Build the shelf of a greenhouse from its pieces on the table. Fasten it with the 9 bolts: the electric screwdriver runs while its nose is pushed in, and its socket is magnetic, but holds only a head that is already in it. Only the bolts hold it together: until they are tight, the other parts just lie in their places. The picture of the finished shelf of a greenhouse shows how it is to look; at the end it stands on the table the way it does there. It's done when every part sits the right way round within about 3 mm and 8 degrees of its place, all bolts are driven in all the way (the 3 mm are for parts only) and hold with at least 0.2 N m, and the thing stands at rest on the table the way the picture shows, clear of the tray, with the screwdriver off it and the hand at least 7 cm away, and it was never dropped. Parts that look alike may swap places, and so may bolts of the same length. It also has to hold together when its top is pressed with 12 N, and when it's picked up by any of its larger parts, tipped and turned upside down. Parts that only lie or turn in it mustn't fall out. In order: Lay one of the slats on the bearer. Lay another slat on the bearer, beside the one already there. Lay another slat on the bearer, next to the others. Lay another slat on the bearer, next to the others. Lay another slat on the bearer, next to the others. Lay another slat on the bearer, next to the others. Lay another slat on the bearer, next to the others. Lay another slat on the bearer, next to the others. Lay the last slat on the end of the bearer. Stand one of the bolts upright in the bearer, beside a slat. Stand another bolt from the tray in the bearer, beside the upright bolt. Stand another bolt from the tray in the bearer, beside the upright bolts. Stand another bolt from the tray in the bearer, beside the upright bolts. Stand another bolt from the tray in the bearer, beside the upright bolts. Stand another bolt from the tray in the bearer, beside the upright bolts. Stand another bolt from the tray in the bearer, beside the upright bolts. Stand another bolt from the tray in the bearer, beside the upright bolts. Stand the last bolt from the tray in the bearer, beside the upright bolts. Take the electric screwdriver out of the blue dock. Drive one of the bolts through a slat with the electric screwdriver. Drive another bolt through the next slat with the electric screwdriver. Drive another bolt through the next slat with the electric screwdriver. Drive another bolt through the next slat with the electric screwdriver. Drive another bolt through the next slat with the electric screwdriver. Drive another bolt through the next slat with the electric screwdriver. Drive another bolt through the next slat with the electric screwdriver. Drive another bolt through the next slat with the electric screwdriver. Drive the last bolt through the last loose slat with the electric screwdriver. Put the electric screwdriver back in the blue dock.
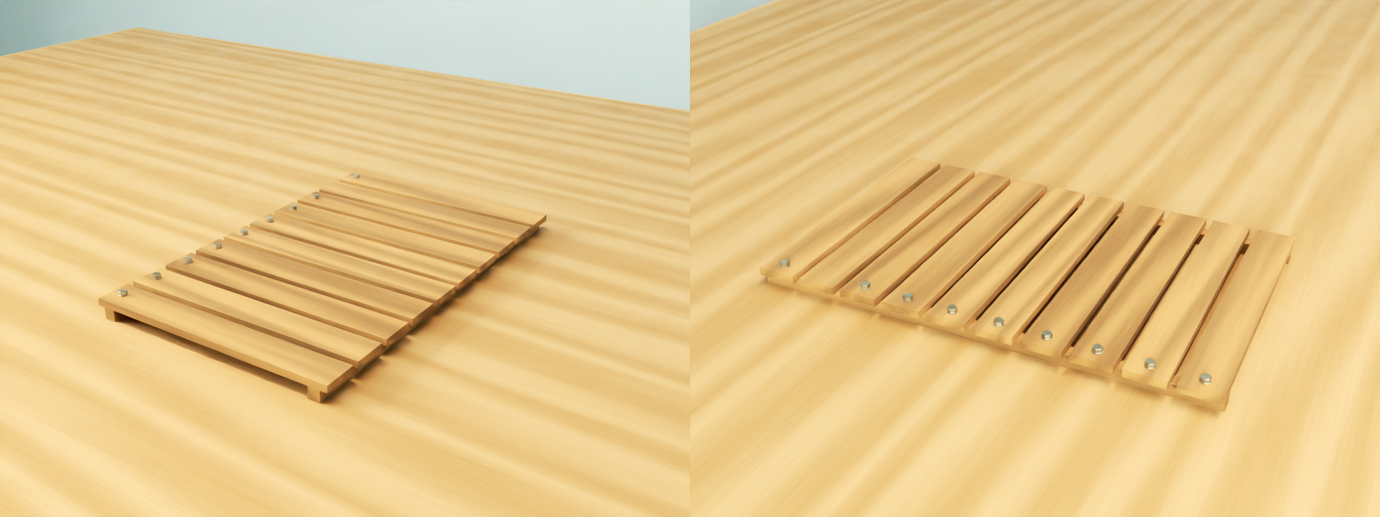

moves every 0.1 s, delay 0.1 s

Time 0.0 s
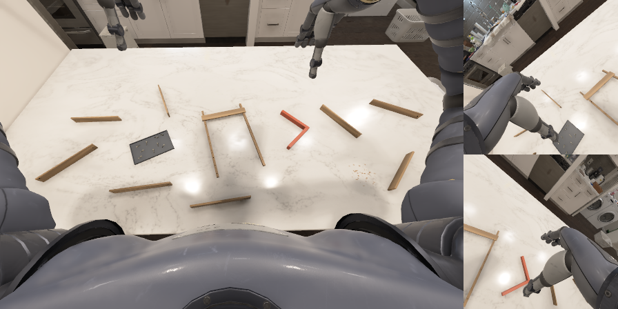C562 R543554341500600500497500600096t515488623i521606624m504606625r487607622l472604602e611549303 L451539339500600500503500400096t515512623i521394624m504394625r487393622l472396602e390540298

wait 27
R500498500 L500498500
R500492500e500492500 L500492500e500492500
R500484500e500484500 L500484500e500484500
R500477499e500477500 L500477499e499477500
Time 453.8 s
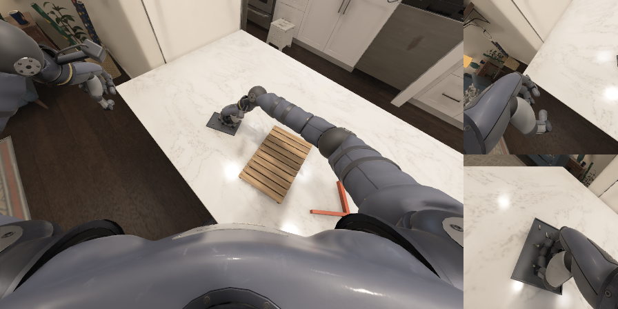C562 R495652367492598484411500546000t518540604i519554605m507543569r490540561l479540555e575595307 L415583336500600500524500403018t517476606i517430608m506456574r490460566l478461559e368570262

Rm500500497l500500498
Rt500504499i501496499m500500497r500501497l500500498
Rm500500497l500501498
Rm500501498
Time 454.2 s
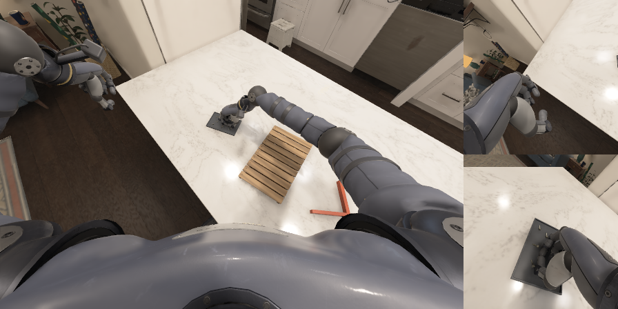C562 R495652367492598484411500546000t518540605i519554607m507544564r491541557l479540552e575595308 L415583336500600500524500403018t517476606i517430608m506456574r490460566l478461559e368570262

Rt500505498i500496498r499501499
R500499500m500501499l500501499
R501497500r499501499
R501495500i501495498r500502499
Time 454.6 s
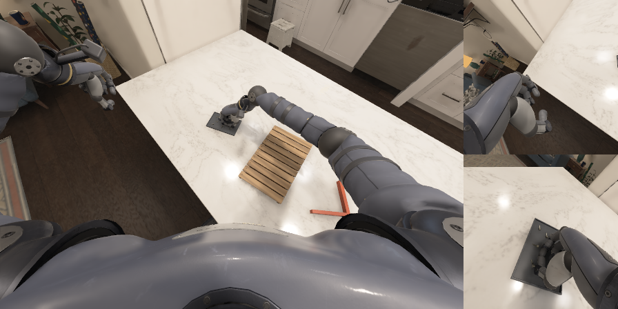C562 R495652367492598484411500546000t518541605i519554607m507545563r490542556l479541551e575595308 L415583336500600500524500403018t517476606i517430608m506456574r490460566l478461559e368570262

R500492500
R500488500
R500486500
R500490500
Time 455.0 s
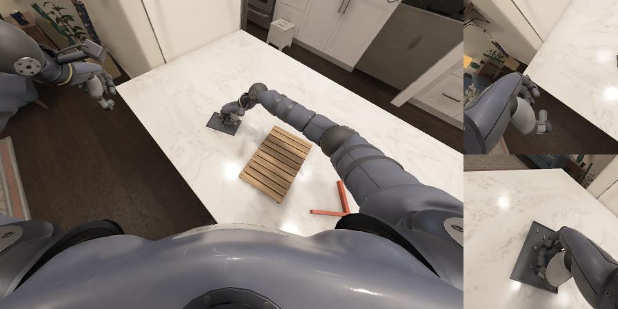C562 R496648367492598484411500546000t518541606i519553607m507545563r490543556l478542551e576594308 L415583336500600500524500403018t517476606i517430608m506456574r490460566l478461559e368570262

hold
hold
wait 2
Rt501505497
hold
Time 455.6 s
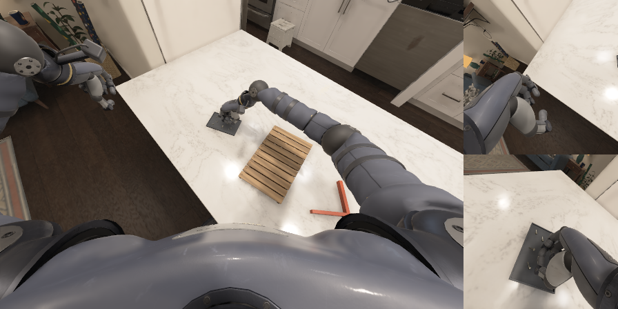C562 R496646367492598484411500546000t518541606i519553607m507545563r490543556l478542551e577593308 L415583336500600500524500403018t517476606i517430608m506456574r490460566l478461559e368570262

hold
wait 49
R500499500
R500496499
R502492499501499500500
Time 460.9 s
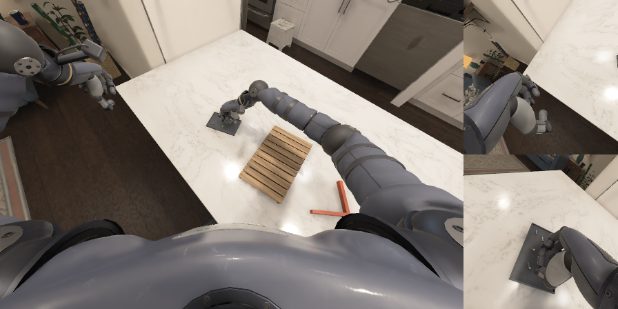C562 R496646367492598484411500546000t518541606i519553607m507545563r490543556l478542551e577593308 L415583336500600500524500403018t517476606i517430608m506456574r490460566l478461559e368570262

R507489497503495499500
R513489495504490498500
R519490493506485497500
R525492491509480497500
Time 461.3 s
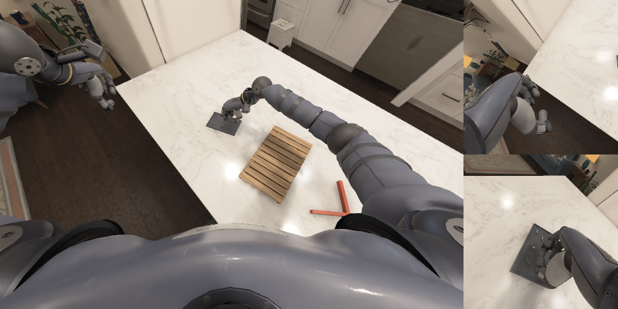C562 R501641365497599490406500534000t518541606i519553607m507545563r490543556l478542551e582591308 L415583336500600500524500403018t517476606i517430608m506456574r490460566l478461559e369570262

R531494488512475497500
R536497486513472498500
R538499486514470500500
R538501486514470501500
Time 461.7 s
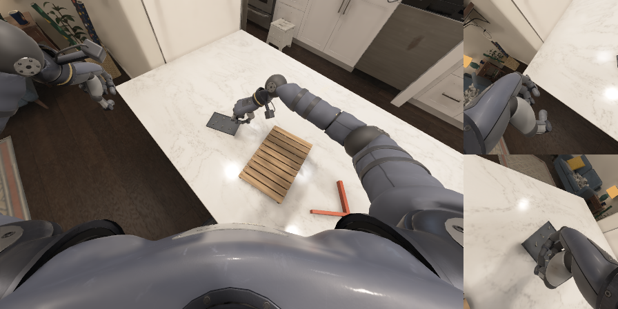C562 R515640360499600509400500495000t518541606i519553607m507545563r490543556l478542551e593590303 L415583336500600500524500403018t517476606i517430608m506456574r490460566l478461559e368570262

R538501486513470502500e529496484
R538501485513470503500
R539501485513471505500
R540501485512471507500
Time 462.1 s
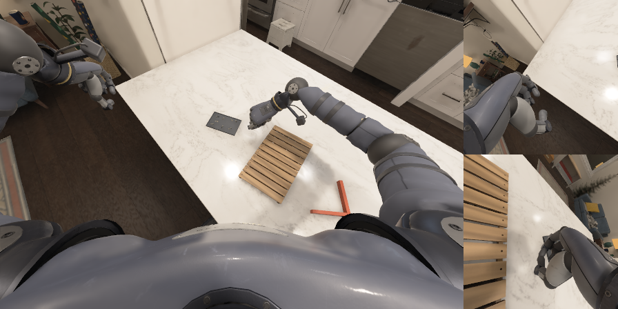C562 R531639355487596526412501453000t518541606i519553607m507545563r490543556l478542551e606588295 L415582336500600500524500403018t517476606i517430608m506456574r490460566l478461559e369570262

R540502487511471508500
R536503490509473508500
R528507492507479507500
R520511494504485506500
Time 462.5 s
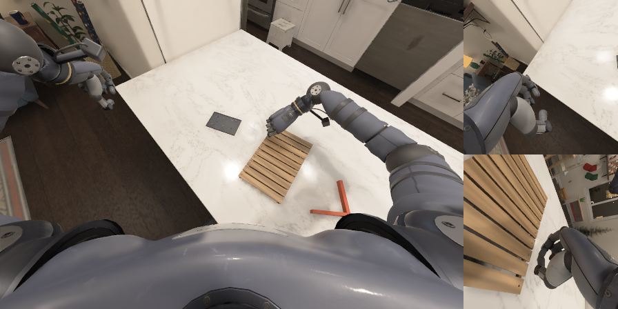C562 R544640351467589530433500426000t518541606i519553607m507545563r490543556l478542551e611588290 L415582336500600500524500403018t517476606i517430608m506456574r490460566l478461559e368570262

R513513497502490503500
R507512498501494501500
R502509499
R501506500
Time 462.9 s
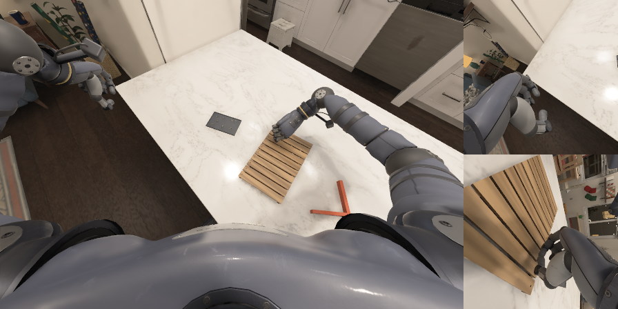C562 R549645349459587528443500418000t518541606i519553607m507545563r490543556l478542551e612590288 L415582336500600500524500403018t517476606i517430608m506456574r490460566l478461559e368570262

hold
hold
hold
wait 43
Rt502505497
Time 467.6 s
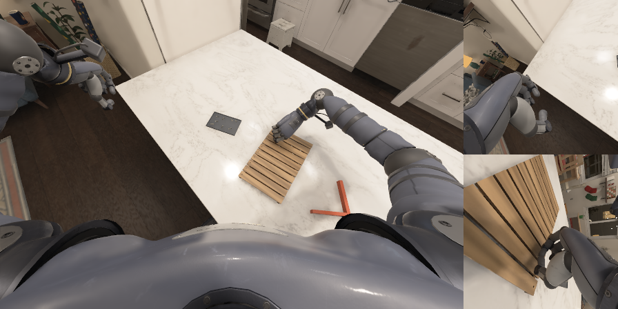C562 R549646349460587528443500418000t518541606i519553607m507545563r490543556l478542551e611590288 L415582336500600500524500403018t517476606i517430608m506456574r490460566l478461559e368570262

hold
hold
Rt501505497
hold
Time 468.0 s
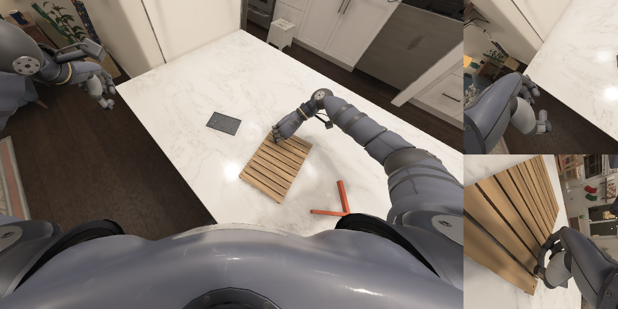C562 R549646349460587528443500418000t519541606i519553607m507545563r490543556l478542551e611590288 L415582336500600500524500403018t517476606i517430608m506456574r490460566l478461559e368570262

R499501501
R499503502
R499505501t500505497
R500504500
R501503500
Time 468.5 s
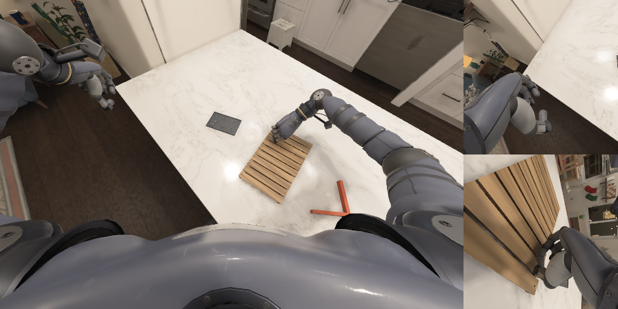C562 R548647350459587528443500418000t519541606i519553607m507545563r490543556l478542551e611591289 L415582336500600500524500403018t517476606i517430608m506456574r490460566l478461559e369570262

hold
hold
hold
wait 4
Rt500503498i500497498
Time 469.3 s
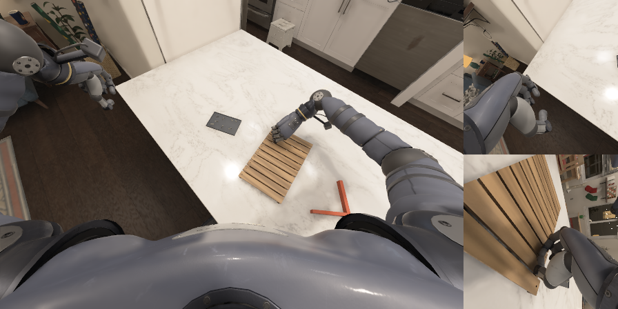C562 R549647350460587528443500418000t519541606i519553607m507545563r490543556l478542551e610591289 L415582336500600500524500403018t517476606i517430608m506456574r490460566l478461559e369570262

R500501499t500501500i500499500
Rt500499500i500501500
Rt500498500i500503500
Rt500498500
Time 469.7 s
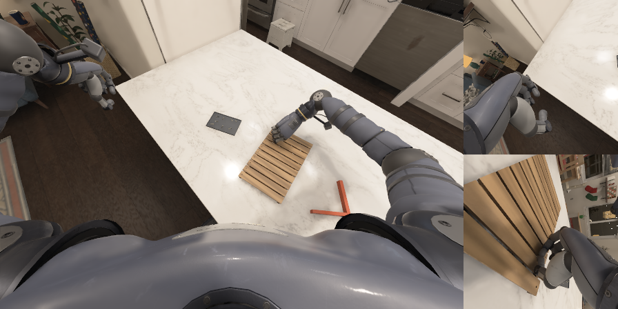C562 R549647350460587528443500418000t518540606i519554607m507545563r490543556l478542551e611591289 L415582336500600500524500403018t517476606i517430608m506456574r490460566l478461559e369570262

hold
Rt500493502i499507501m500500502r500499501l500499501
Rt500491502i499508501m500499506r500499502
Rt500491502i499508501r500498506l500499504
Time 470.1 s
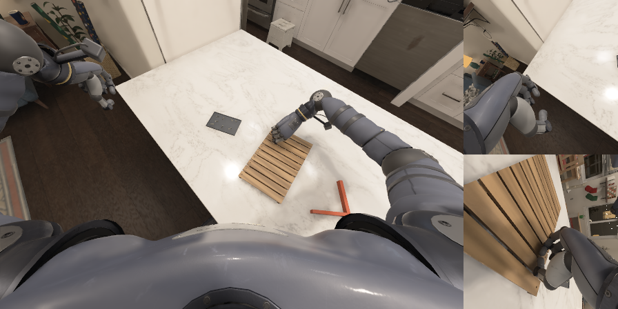C562 R549647350460587528443500418000t518537606i519559607m507545564r490542556l478541551e611591289 L415582336500600500524500403018t517476606i517430608m506456574r490460566l478461559e369570262

Rt500493501i499505501m500500506r500499504l500499504
R500500500t500494501i499504501m500500506r500499507l501499506
R499497501498500497500
R498494502496500494500t500497500r500499503l501499504
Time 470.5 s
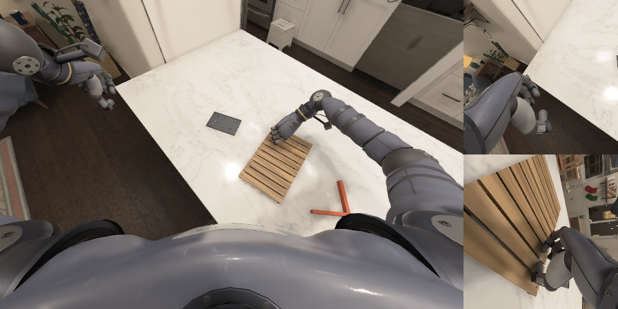C562 R549647349460587528443500418011t518528607i518565608m507544572r490541563l479540557e611591288 L415582336500600500524500403018t517476606i517430608m506456574r490460566l478461559e368570262

R496491503494500491500t500501500i500498500r500500502l500500502e492490515
R495490503493500490500t500504500l500500501
R494490504493500490500t500504499i501497499
R496493503494500491500t500503500i500498500
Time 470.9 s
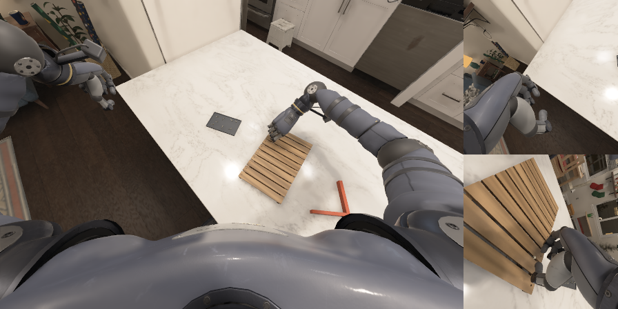C562 R547644350473595519443500418009t518530607i518564608m507544574r490541566l479539560e606587296 L415583336500600500524500403018t517476606i517430608m506456574r490460566l478461559e368570262

R498496502
Rt500501500
Rm499500501
R500500500500500500500
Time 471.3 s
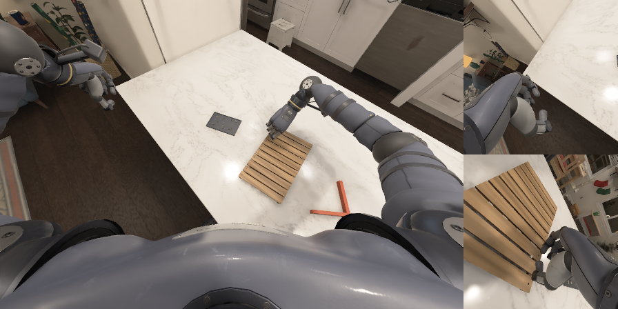C562 R547643351478596516443501418007t518532606i518563608m507544574r490541566l479539560e604587298 L415583336500600500524500403018t517476606i517430608m506456574r490460566l478461559e368570262

hold
hold
hold
hold
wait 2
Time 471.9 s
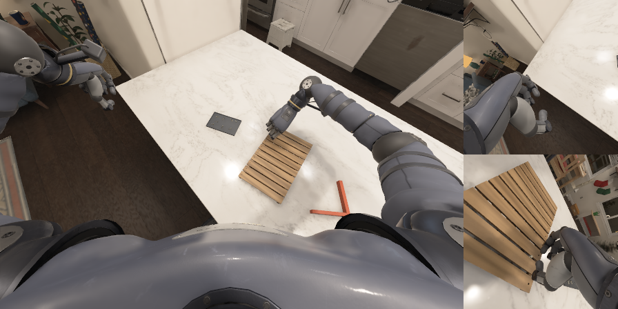C562 R547643351478596516443501418007t518532606i518563608m506544574r490541566l479539560e604587298 L415583336500600500524500403018t517476606i517430608m506456574r490460566l478461559e368570262

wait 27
R499499500
R498497500499501500500
R494495501499504499500i500499499
R487495504498510498500t500503499i501496498m500500499r500500499l500500499
R478495507497516496500t500505498i501494498m500500497r500500497l500500497
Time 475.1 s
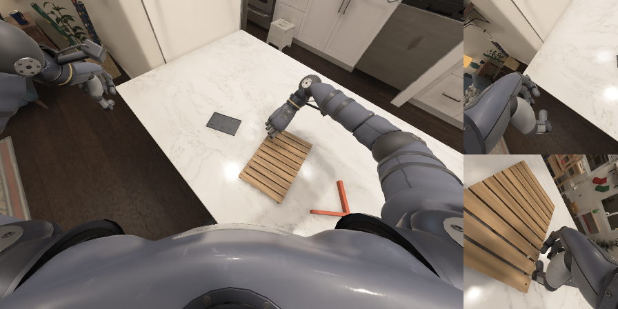C562 R545642351479597516439500421007t518532606i518562608m506544574r490541566l479539559e604586298 L415583336500600500524500403018t517476606i517430608m506456574r490460566l478461559e368570261

R466495510495525495500t500506498i501494498
R456496513492533494500m500500497r500500497l501500497
R451497515490538494500t500497502i499503502m500500502r500500502l500500502e480502513
R449498516490539495500i499504502r500500502l500500502
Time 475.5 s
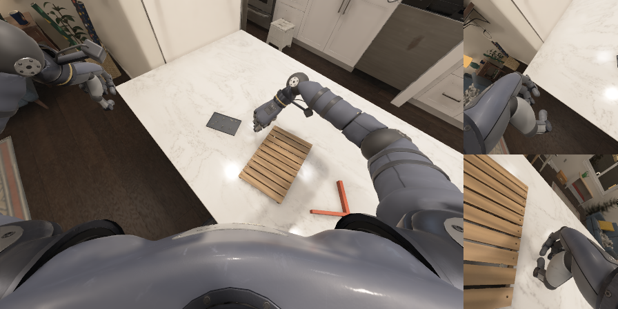C562 R530640356493599512413500450000t518538604i519557606m506543571r490540563l479539556e599588301 L415583336500600500524500403018t517476606i517430608m506456574r490460566l478461559e368570262

R451499517490538497500
R452499518490538499500m500500502r500500501l500500502
R452500517489539501500m500500501l500500501
R453501516489538502500
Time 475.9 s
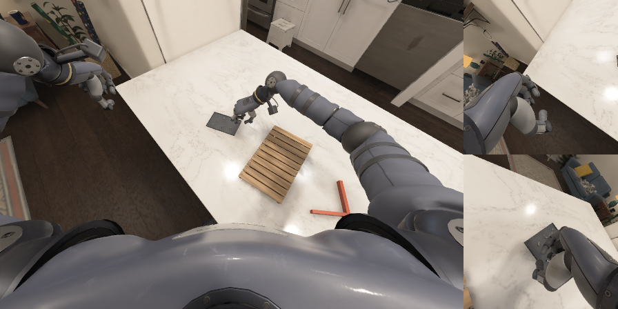C562 R510640362500600497400500504004t518533607i518561608m506543574r490540565l479539559e588588307 L415583336500600500524500403018t517476606i517430608m506456574r490460566l478461559e368570262

R458505514491533503500e475502508
R466509511494527503500
R478512507496518502500
R488513504498511501500
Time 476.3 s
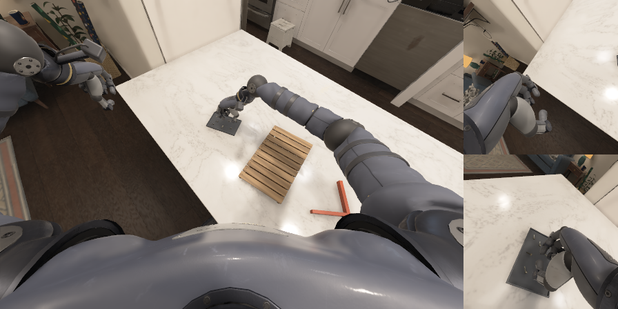C562 R493642367493599486412500547004t518533607i518561608m506543574r490540566l479539559e577590310 L415583336500600500524500403018t517476606i517430608m506456574r490460566l478461559e369570262

R496511502
R500507501
R501503500
hold
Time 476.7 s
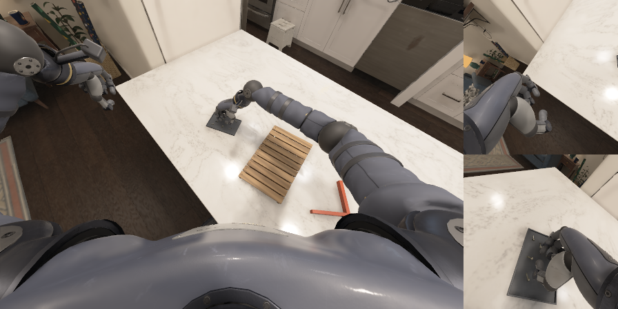C562 R491646368492599485415501553004t518533607i518561608m506543574r490540566l479539559e574592310 L415583336500600500524500403018t517476606i517430608m506456574r490460566l478461559e368570262

hold
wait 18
R498503496500501500500
R496507492500502500500
R495510490500502500500
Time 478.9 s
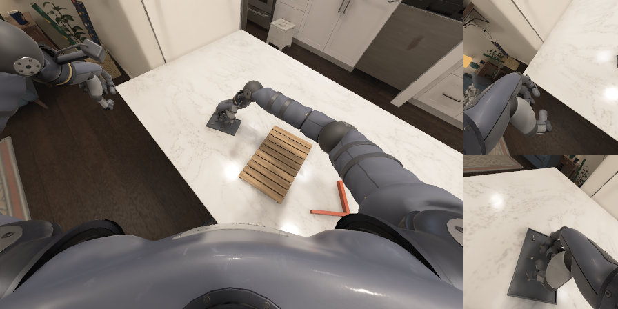C562 R491646367491599485415500553004t518533607i518561608m506543574r490540566l479539559e574592310 L415583336500600500524500403018t517476606i517430608m506456574r490460566l478461559e368570262

R495512492500502501500
R497512495
R498508498
R500504499
